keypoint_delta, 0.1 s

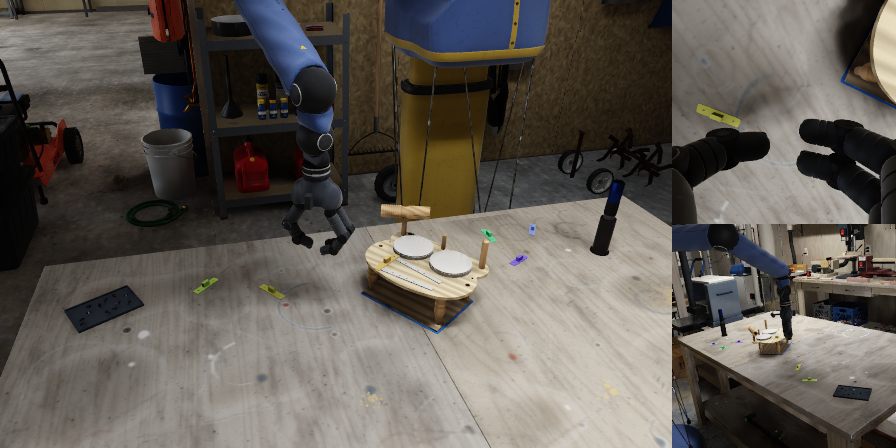R -42 658 1040, 0 100 0, 93 0 -36, 23, tips 0 -23 159, 15 22 160, -15 22 160. Base. Camera 793, 0 50 87, 100 0 0

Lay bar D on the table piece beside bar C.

R460510504505500508496500490t500500500i500499500m500500500 B500500500
